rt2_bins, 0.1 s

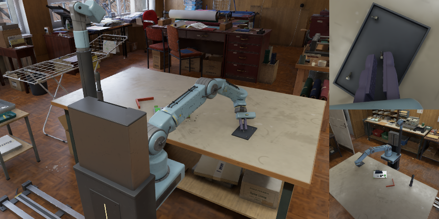R 621 -238 783, -56 -37 -74, -55 83 0, 11. Base. Camera -696 -570 1543, 75 49 -44, 54 -84 -2

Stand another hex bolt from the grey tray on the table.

0 127 127 127 128 128 128 215 128 128 128
